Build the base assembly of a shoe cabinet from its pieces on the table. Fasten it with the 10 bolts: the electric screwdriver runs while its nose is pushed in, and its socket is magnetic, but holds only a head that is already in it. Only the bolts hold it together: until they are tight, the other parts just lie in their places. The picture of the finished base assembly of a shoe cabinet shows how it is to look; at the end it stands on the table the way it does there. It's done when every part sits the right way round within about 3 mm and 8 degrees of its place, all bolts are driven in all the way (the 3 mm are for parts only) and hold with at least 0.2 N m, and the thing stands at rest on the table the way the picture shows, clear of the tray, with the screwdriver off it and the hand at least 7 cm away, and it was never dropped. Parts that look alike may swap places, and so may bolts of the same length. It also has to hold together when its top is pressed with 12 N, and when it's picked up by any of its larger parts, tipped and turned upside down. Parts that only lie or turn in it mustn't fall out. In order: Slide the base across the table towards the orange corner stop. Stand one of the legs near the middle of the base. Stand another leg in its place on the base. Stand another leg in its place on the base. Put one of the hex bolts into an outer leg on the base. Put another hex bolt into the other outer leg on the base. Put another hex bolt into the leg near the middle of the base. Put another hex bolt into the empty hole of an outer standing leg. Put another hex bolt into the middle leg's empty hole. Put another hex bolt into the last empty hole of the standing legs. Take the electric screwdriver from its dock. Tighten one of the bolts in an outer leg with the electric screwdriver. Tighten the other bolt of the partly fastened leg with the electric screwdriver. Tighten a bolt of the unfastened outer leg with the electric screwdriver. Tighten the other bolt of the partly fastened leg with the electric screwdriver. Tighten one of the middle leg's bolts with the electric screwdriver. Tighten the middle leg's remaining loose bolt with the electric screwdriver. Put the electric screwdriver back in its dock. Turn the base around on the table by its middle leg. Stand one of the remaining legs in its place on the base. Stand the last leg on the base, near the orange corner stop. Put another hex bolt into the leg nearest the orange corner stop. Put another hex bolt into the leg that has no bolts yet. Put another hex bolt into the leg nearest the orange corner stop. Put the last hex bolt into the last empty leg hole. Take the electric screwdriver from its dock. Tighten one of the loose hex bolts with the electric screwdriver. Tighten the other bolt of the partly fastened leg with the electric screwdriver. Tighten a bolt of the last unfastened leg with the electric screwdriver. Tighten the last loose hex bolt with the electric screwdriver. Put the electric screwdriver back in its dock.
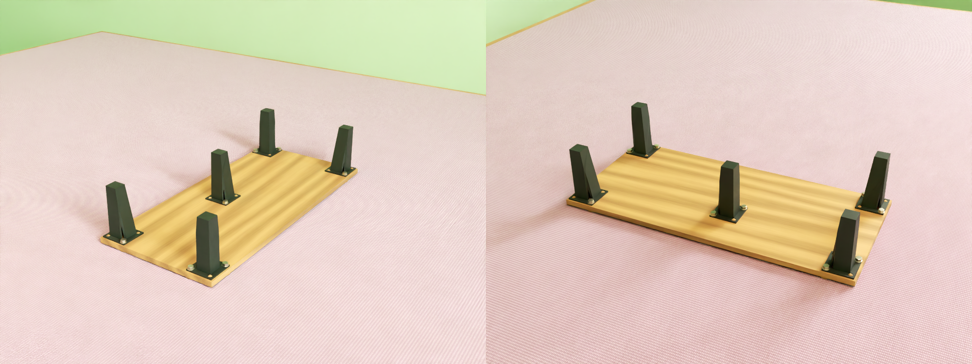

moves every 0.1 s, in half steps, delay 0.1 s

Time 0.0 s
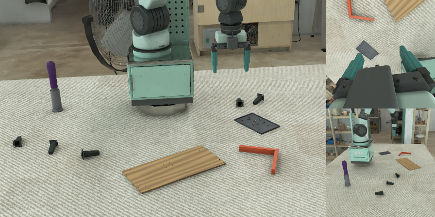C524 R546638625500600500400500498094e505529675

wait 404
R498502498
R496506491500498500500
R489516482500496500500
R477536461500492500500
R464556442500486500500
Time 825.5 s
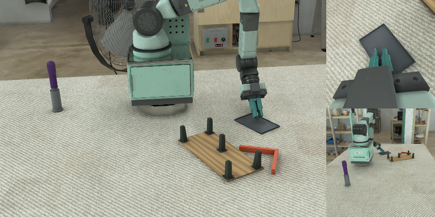C524 R578701662510567427401499486011e564579695

R500508502482500497500
R500508500492500499500
R500508498
R500508500
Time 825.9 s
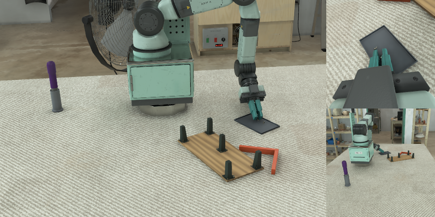C524 R578702663511559420401499486011e567586701

R500500500
hold
hold
hold
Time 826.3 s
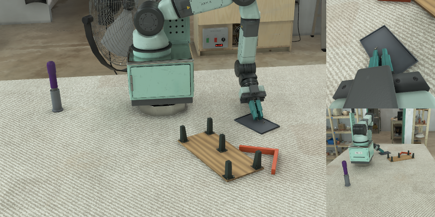C524 R579702663511559420401499486011e567587702

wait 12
R498500500500500500497
hold
hold
hold
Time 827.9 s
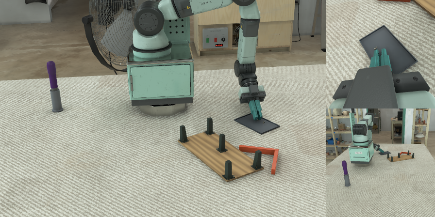C524 R578702663511559420401499486007e567587701

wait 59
R500498500
R500488500
R500476498
R501464492502500498500
R501456476505500497500
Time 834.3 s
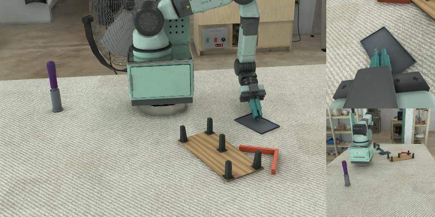C524 R578700663511559420401499486007e566584701

R500452447512502492500
R497452420519504487500
R495454407523506484500
R493456405523506484500
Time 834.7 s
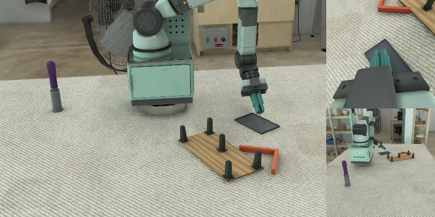C524 R578691653513564424401506487007e561572692

R493456399525504484500
R489458394528504483500
R489464396530504483500
R489468398532504482500
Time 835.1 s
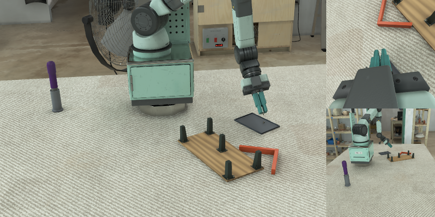C524 R577682633519575436402519493007e547559674

R485472393534504482500
R479480394536504482500
R476488400537502487500
R469492396539502489500
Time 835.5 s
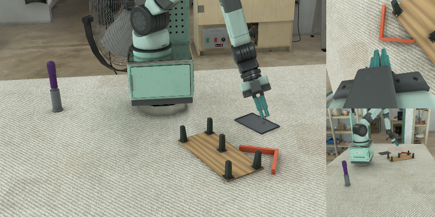C524 R574677612527585455405532502007e529553657

R467504406540500491500
R459514407542502496500
R455524412542502504500
R460530423539502511500
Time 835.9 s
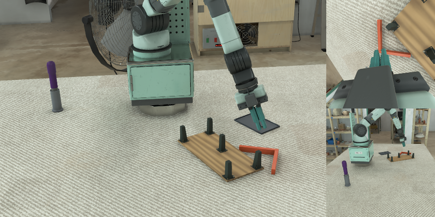C524 R567677591533592479407536513007e519558644

R462534430535504519500
R469536437532506522500
R482534446530508526500
R490536453525510527500
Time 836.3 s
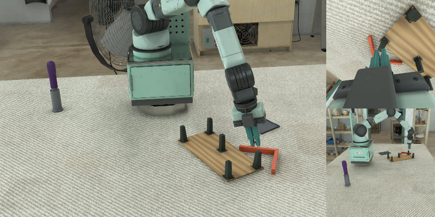C524 R559683577522597503405521523007e524575635

R503542472518508524500
R504554489511506516500
R509560508
R507556516
